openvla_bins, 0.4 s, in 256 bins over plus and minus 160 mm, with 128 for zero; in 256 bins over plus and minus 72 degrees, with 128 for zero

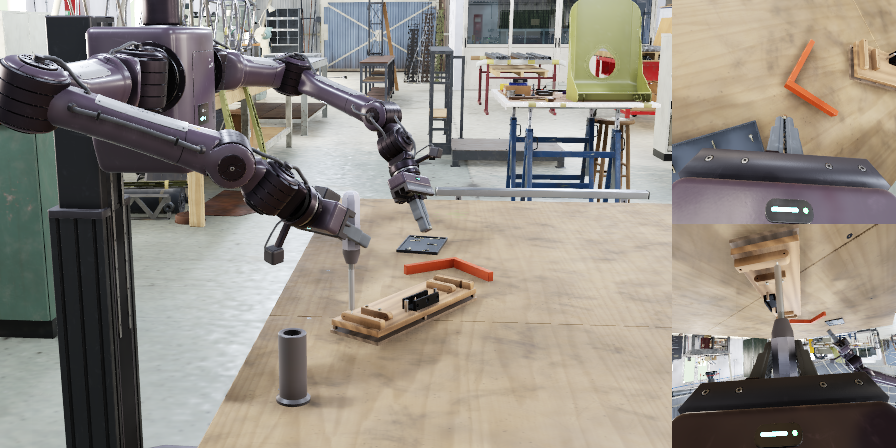R 30 23 1416, 62 37 69, -70 -15 70, 29. L 199 5 1915, 30 90 -31, -61 -7 -79, 2. Base. Camera 1265, 0 -97 -22

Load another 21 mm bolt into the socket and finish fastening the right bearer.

128 129 128 128 128 128 0 114 136 70 100 150 97 0 128 128 128
